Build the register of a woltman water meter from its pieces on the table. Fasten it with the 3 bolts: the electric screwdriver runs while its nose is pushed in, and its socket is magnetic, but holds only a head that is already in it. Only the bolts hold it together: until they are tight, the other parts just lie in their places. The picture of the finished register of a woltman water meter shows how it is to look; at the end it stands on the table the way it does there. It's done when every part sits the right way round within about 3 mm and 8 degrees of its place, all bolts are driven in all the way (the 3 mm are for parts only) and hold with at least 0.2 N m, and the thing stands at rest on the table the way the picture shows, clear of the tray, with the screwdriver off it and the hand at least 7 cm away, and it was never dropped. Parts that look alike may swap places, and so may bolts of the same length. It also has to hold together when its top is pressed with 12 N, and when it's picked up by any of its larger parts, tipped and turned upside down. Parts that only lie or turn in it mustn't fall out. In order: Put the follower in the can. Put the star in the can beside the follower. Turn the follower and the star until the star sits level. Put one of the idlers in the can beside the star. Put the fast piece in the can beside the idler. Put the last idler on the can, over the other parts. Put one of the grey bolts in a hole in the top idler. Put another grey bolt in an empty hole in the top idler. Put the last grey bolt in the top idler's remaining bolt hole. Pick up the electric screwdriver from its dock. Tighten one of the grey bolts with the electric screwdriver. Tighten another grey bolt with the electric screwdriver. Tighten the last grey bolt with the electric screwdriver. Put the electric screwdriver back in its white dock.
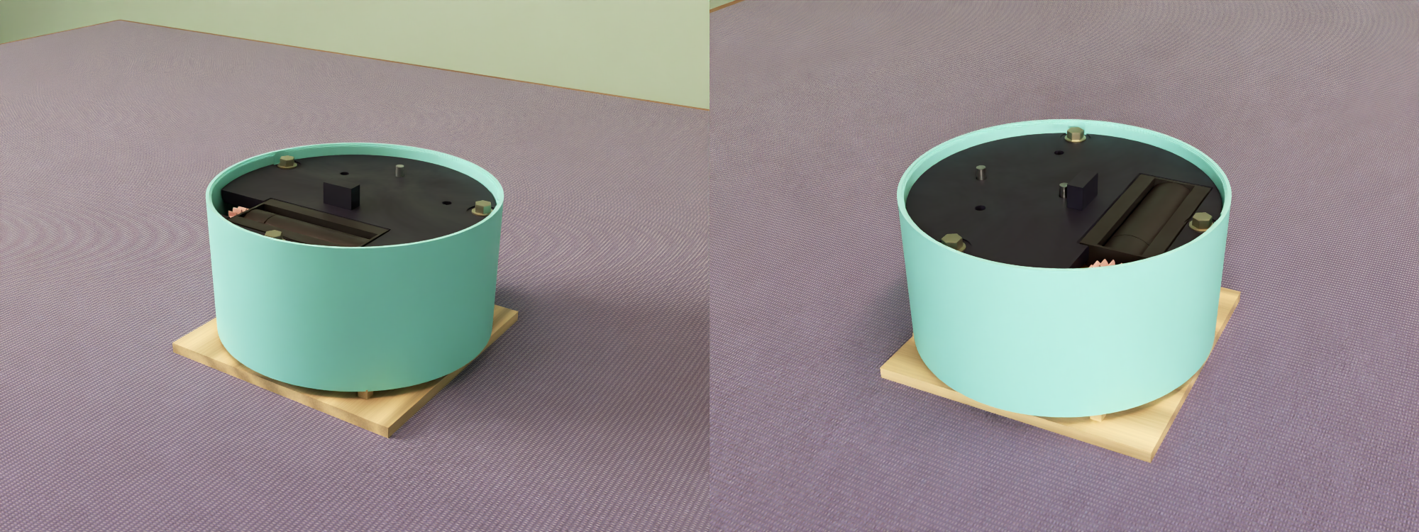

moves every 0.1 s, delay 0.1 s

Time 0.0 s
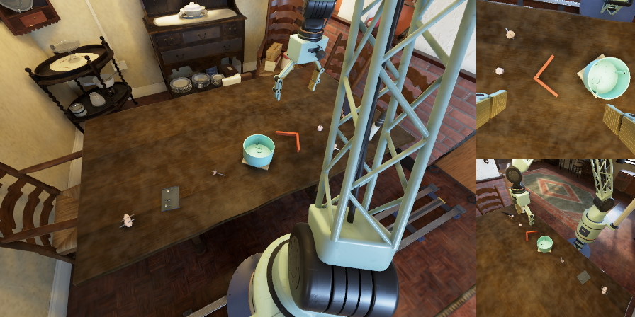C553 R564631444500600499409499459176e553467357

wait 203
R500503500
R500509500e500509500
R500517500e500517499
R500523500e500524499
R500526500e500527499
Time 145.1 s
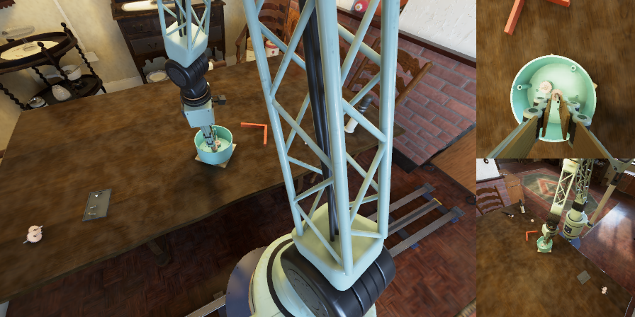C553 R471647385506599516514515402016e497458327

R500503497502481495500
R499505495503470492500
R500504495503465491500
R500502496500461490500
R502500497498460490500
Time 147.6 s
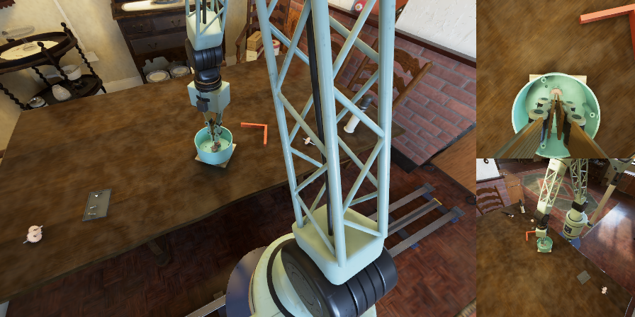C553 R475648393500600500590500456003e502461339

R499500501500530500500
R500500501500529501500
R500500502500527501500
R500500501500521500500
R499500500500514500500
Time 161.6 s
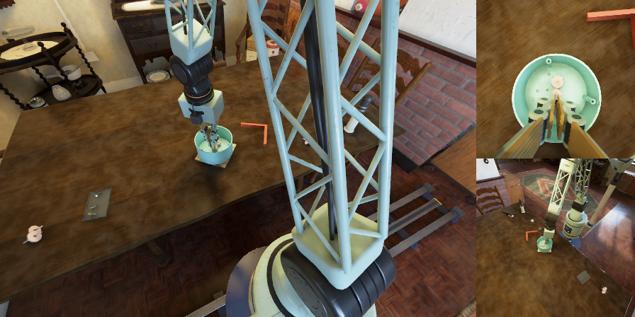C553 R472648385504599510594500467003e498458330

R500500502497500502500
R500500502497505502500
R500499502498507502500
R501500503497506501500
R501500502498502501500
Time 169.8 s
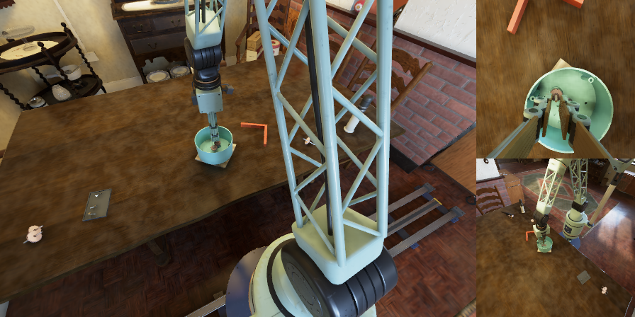C553 R474648394500600500519500402016e502462339

R501500498500472500500
R501499498500465500500
R502499498500462500500
R502500498500461500500
R502500499500462500500
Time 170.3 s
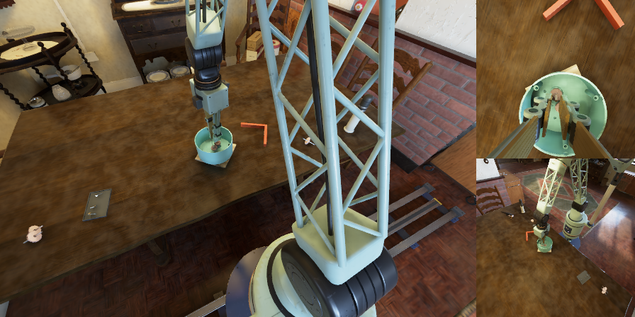C553 R475648394500600500566500425016e503461339

R500499498501469499500
R499499496502478498500
R497500491505488497500
R496501488509496497500
R495501485510501497500
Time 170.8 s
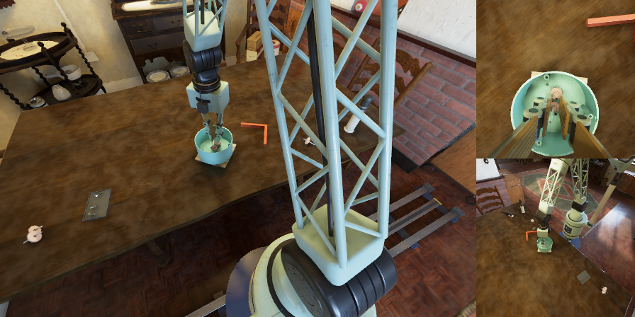C553 R474648392502600503594499466016e501460336

R495501485509502497500
R495501487507501497500
R495501489506501498500
R496500491505501498500
R497500493504500498500
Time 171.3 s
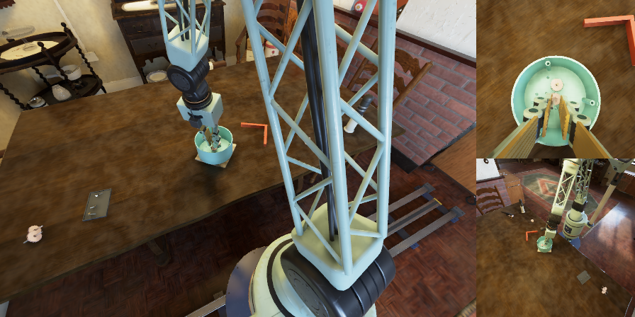C553 R473648385507598518594500465016e496458327

R498500497502500499500
R500500500
hold
hold
hold
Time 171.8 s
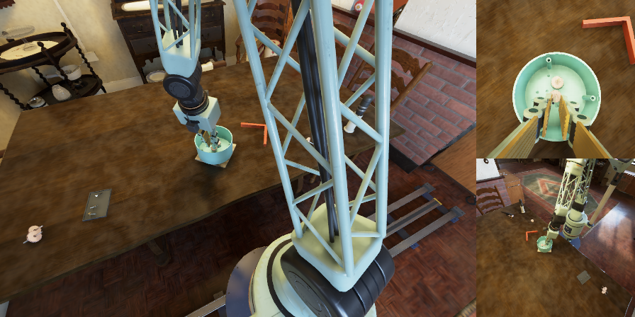C553 R472648383509597523594500465016e494458325

hold
hold
hold
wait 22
R498500500499500498500
R495501501497501495500
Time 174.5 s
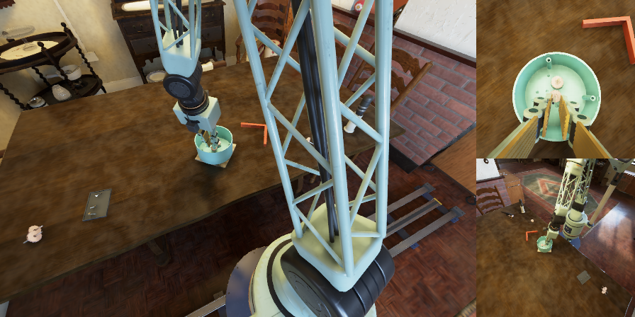C553 R472648383509597523594500465016e494458325

R494501501496501494500
hold
hold
R500501500
R500501500500500500484
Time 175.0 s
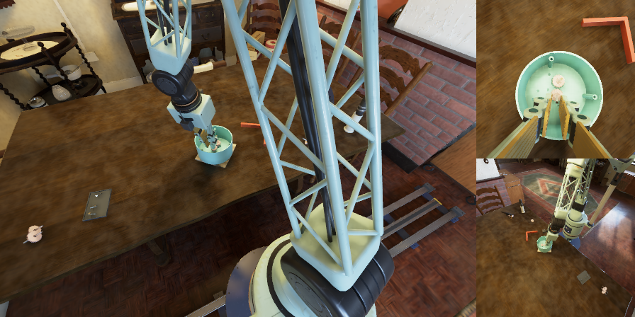C553 R470648383515597519593493464016e490460327

hold
hold
hold
hold
hold
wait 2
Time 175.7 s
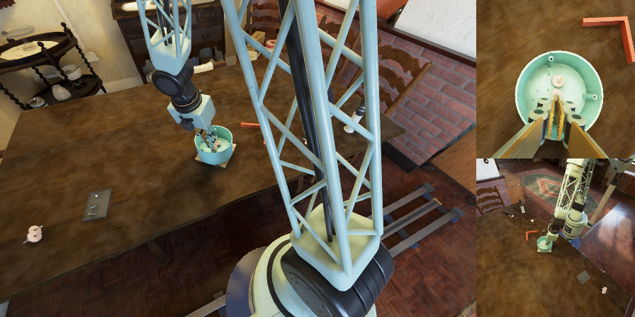C553 R470648383515597518593492464003e490460327

R501499500499498501500
R503499501496494504500
R504499503494492506500
R505499504494491506500
R504499503494492505500
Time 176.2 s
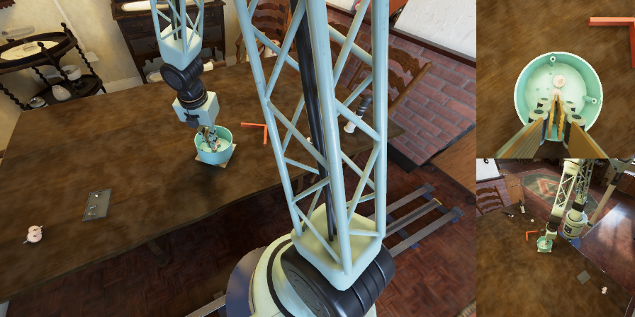C553 R471648384508599514596496473003e494459328

R503499503495494504500
R502500503495496503500
R501501503496500502500
R500501502498505502500
R499501501498507502500
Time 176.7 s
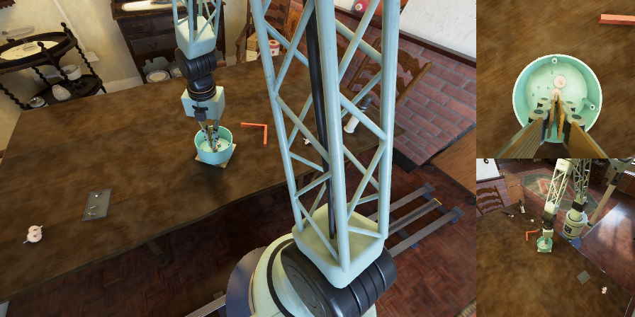C553 R472648385502600505598499480003e500459332

R499501501498506501500
R500501502498501501500
R501501502498497501500
R502501501499496502500
R501500500
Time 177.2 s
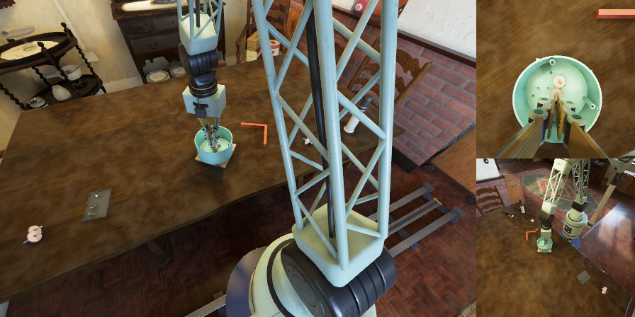C553 R472648386501600500597499475003e500460334

hold
hold
hold
hold
hold
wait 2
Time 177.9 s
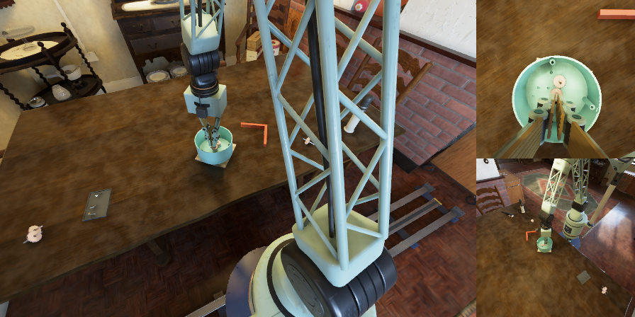C553 R473648386500600501597500476003e501460334

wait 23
R500500500501500499500
R500500499503500499500
R500500498505501498500
R500500498506502498500
R499501498506499497500
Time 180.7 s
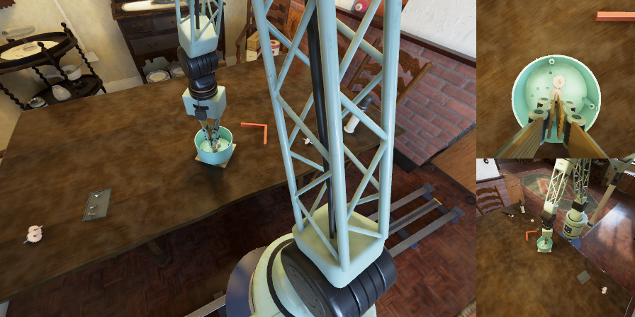C553 R473648385502600505597500475003e500459333

R499500497506495496500
R500500497504493497500
R501500500499495499500
R501500502496496501500
R501500503495497501500
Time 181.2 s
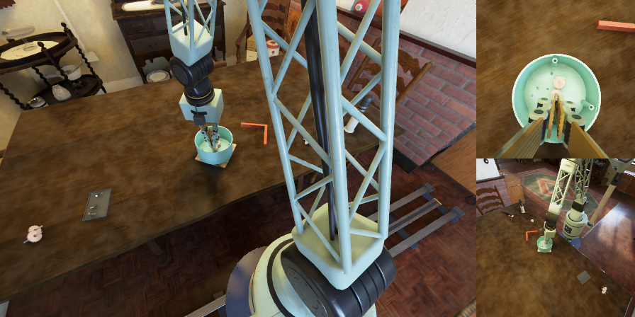C553 R473648385504599511599498483003e498458329

R501499502496499502500
R500500502497504502500
R500500502497506502500
R499500502497506501500
R500499502497504501500
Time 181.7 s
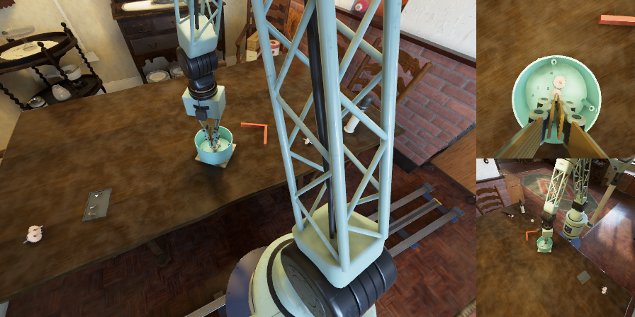C553 R473648386502600504598499479003e500459332

R501500502498499501500
R501500501499496501500
R501500501499497501500
hold
hold
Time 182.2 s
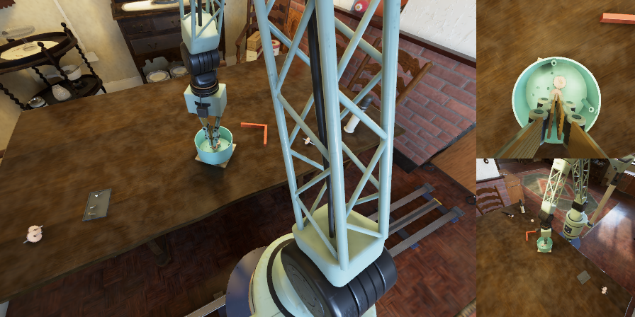C553 R473648386500600500598500481003e501460335

hold
hold
hold
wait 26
R500500500501500500500
R500501499503500499500
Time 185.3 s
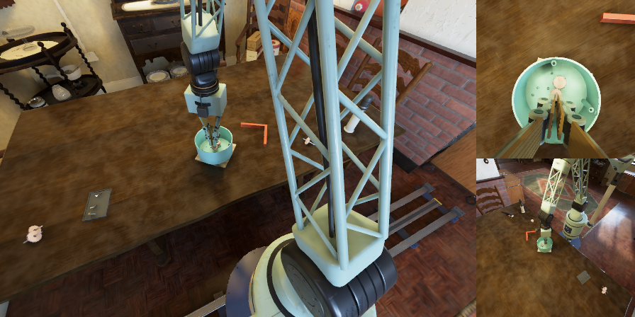C553 R473648386500600500598500481003e501460335

R500501497505501498500
R499500496506501498500
R499500497506504498500
R498500497505513499500
R497500498504521501500
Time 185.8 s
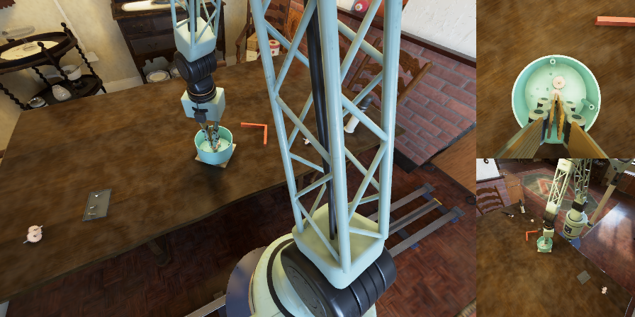C553 R473648385503600509598499478003e499458331

R497500498504523502500
R497500499504526502500
R498500500503533504500
R498500501502538505500
R498500501502541506500
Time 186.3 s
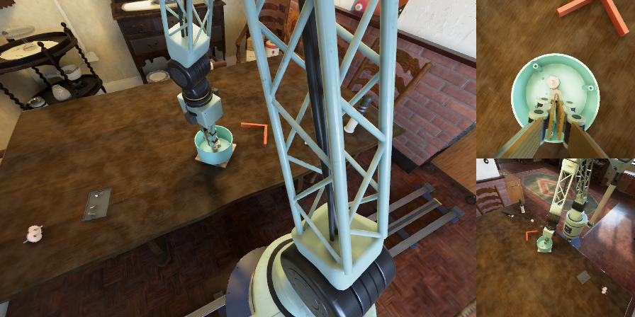C553 R472648385505599514571506430003e497458328

R499500501501540506500
R500500503499525504500
R501500504496507503500
R501500503495498502500
R502499502496497502500
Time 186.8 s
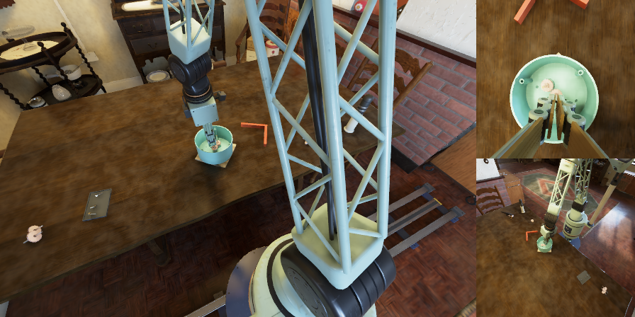C553 R471648386504599510534508406003e497459330

R501500502497500502500
R501500502497505502500
R500501502497507501500
R500500502498506501500
R500500502498501501500
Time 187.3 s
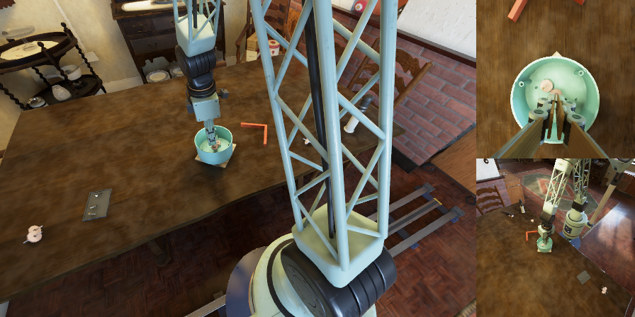C553 R472648387502600503529503404003e500460333

R501500502498497501500
R500500501499497501500
R501500501499498501500
hold
hold
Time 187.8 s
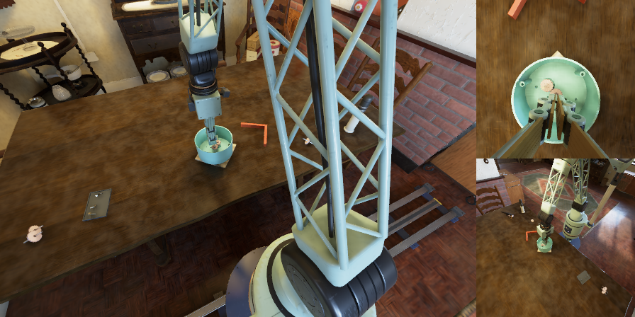C553 R472648387500600500531500405003e501460335

hold
hold
hold
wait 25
R500500500501500499500
R499500498504501498500
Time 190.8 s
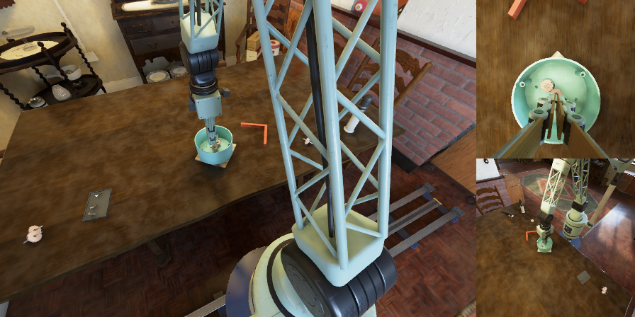C553 R472648387500600500531500405003e501460335

R498500495508501497500
R499500494509501496500
R498500494509500496500
R498501496506500497500
R498500497503500498514
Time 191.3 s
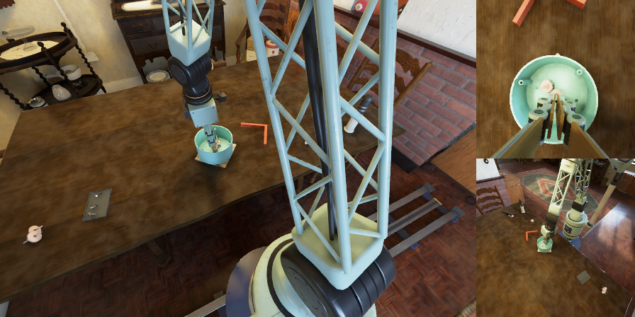C553 R471648385505599514531512406003e497458329

R499500499501500499510
hold
hold
R501501500500499500500
R500501498501489497500
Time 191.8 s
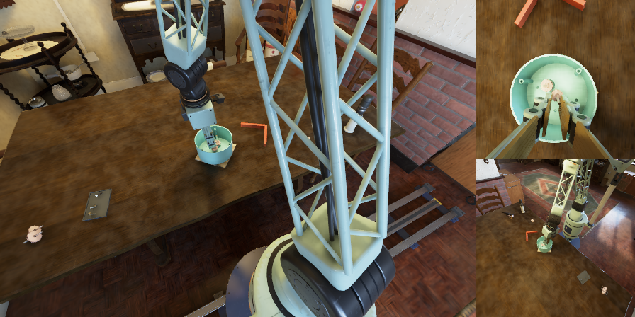C553 R471648385507598516531513406016e496458328

R500501496503476494500
R499501495504468492500
R500500496501463491500
R500500498498460490500
R501500500497459490500
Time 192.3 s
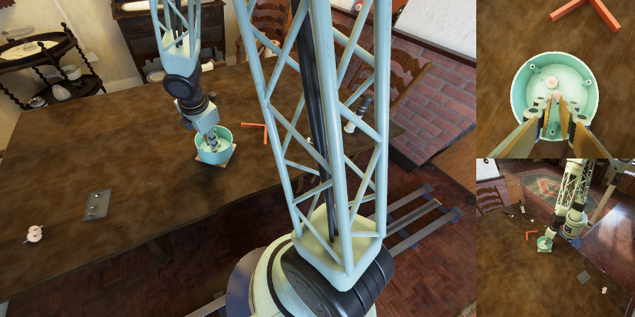C553 R471648383509597523575509434016e494458325

R502500500497461491500
R504500503496476495500
R505499507495493500500
R505500510493501502500
R504500511492503503500
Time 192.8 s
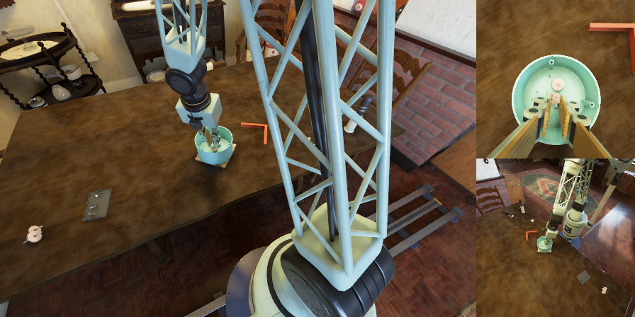C553 R472648385508598520596498474016e495458327

R503500512492503504500
R504499513492504504500
R504499515492504504500
R503500513493502503500
R503500508495501502484
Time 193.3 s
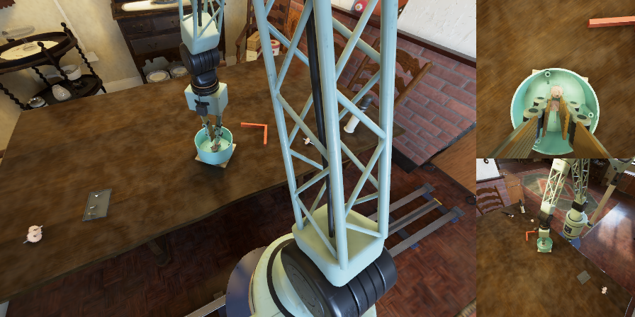C553 R474648392502600503595499468016e501460335

hold
hold
hold
R500500500
hold
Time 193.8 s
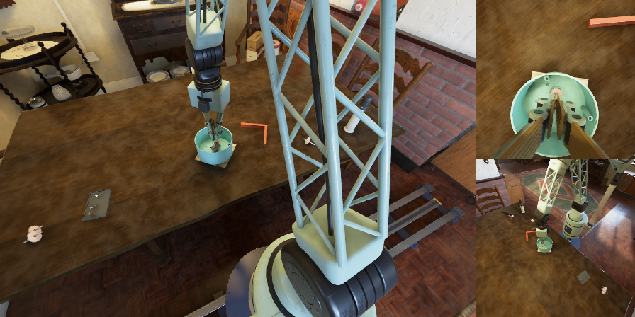C553 R475648393500600500594500467004e503461338

hold
R500500500500506500500
R499500500500515500500
R499500501500526500500
R498500502500535500500
R498500502500539500500
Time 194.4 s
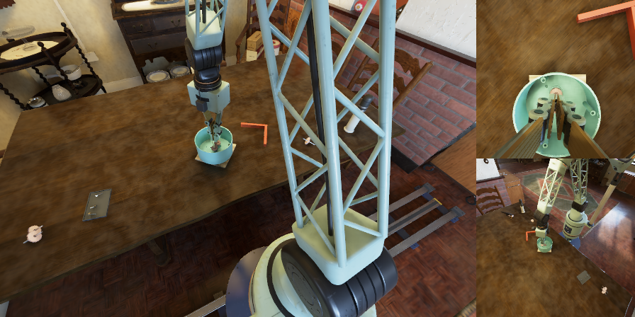C553 R475648393501600500585499447003e502461338

R498500501500539500500
R499500501501538501500
R500500502501538501500
R501500502500532500500
R500500502499523500500
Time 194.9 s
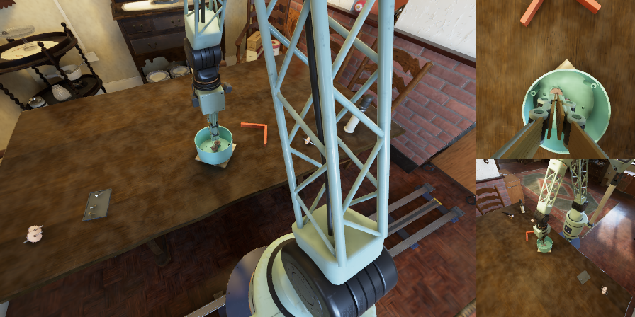C553 R474648394500600501529501404003e502462339

R500500501499513500500
R500500500500505500514
R500500500500501500510
hold
hold
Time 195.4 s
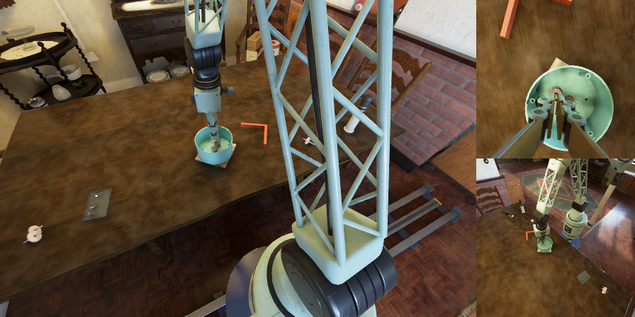C553 R474648394500600500506500400004e502462339

hold
R500500500500496500500
R500500499500489500500
R500500499500479500500
R501500498501470500500
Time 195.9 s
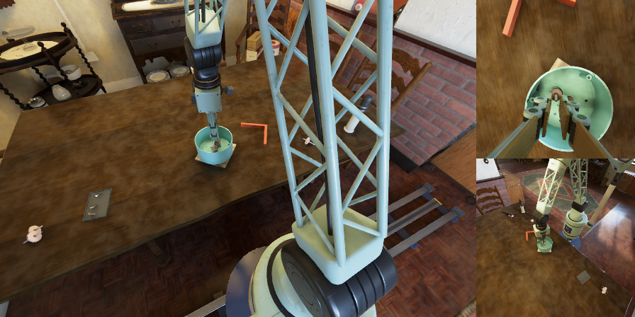C553 R474648394500600499513499401016e502462339

R501500498501464500500
R501500498500461500500
R501500499500460499500
R502500499500460499500
R501500498500464499500
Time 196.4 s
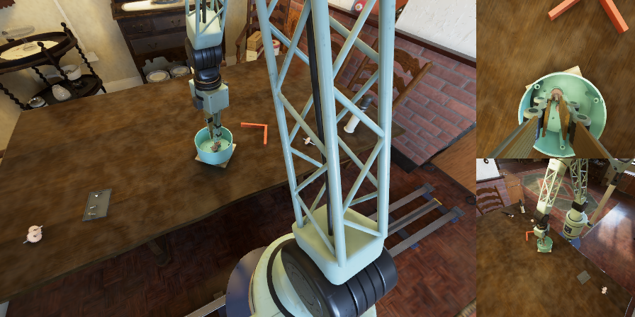C553 R474648393500600500566500425016e502461338

R500501496501472499500
R498501492504481498500
R496501487508489496500
R494500484510495496500
R494500485509497496500
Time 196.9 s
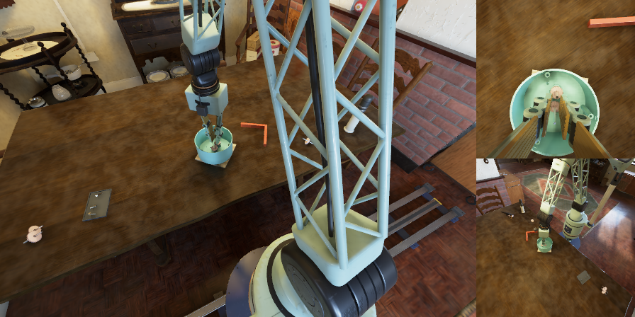C553 R474648390503600506595499470016e500460335

R495500487508498497500
R495501489507498497500
R497501490505498498500
R497501493504505500500
R498500497504522504500
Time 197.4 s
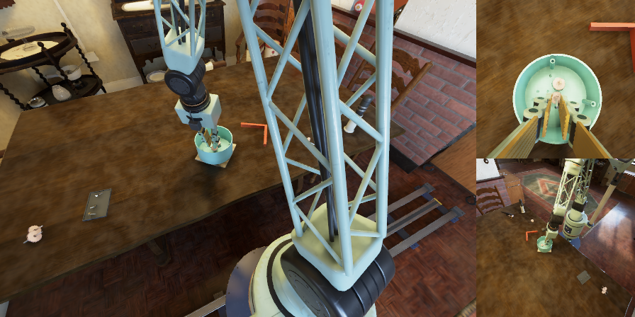C553 R472648384508597521597498474016e494458326

R498499500503535508500
R498500502503541509500
R499500502503542510500
R499500502503541510500
R500500502503540510500
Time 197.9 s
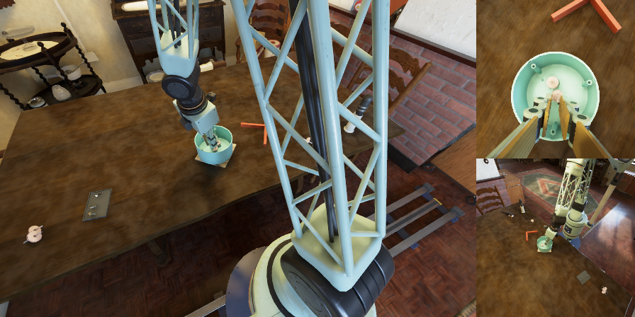C553 R471648383509597523570510430016e493458325

R499500501502529506500
hold
R500500500500502501500
hold
hold
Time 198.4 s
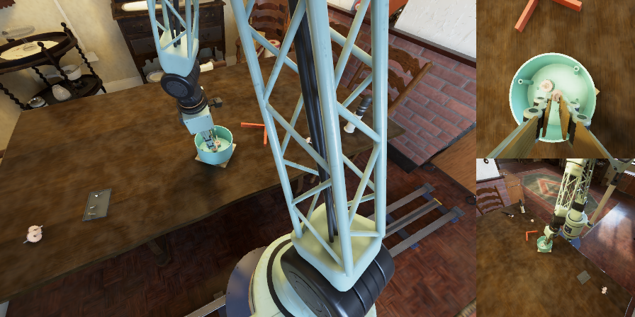C553 R471648384509597522527519406016e493458326

hold
hold
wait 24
R500500499501500500500
R501500498502499501500
R500500496503498502500
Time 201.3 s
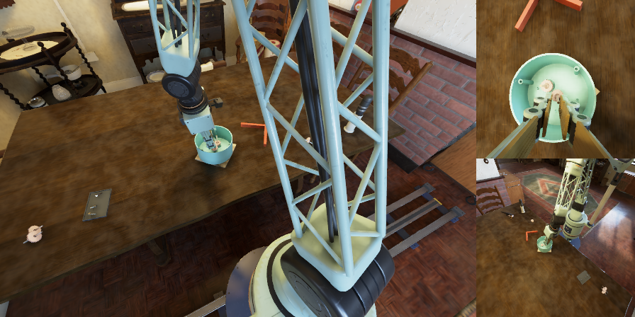C553 R471648384508597523527520406016e493458326

hold
hold
R500500500
hold
hold
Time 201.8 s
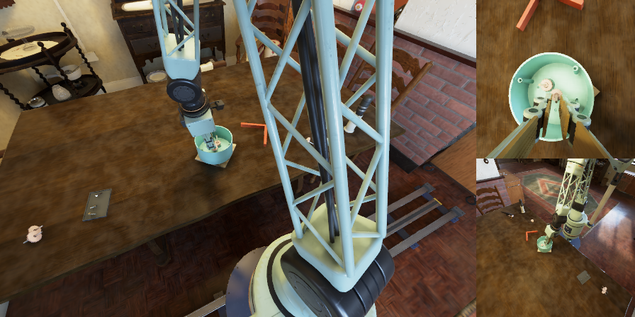C553 R471648383506596526529523407016e494457325

R500500500500500501484
hold
hold
hold
hold
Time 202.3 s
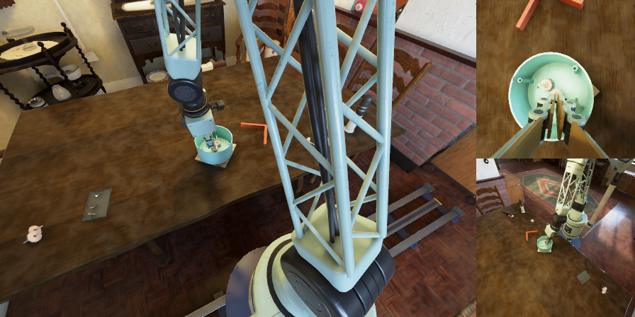C553 R471648383505596526528523407004e494457324

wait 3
R500500501499500500500
R501500502497501500500
R501500504495502501500
R501500504494503501500
R501500505494503501500
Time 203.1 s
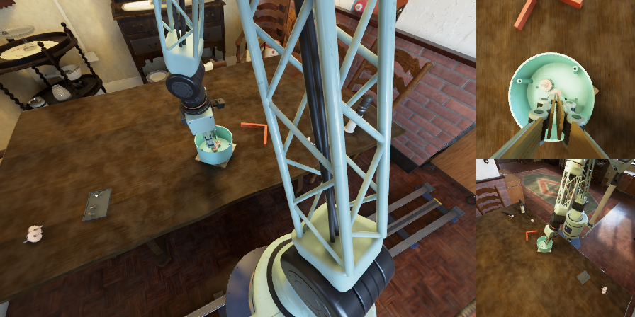C553 R471648383506598521527519406003e495457326

R501500505493503502500
R502499506493503503500
R501499504494501502500
R501500503496499502500
R500500502497501502500
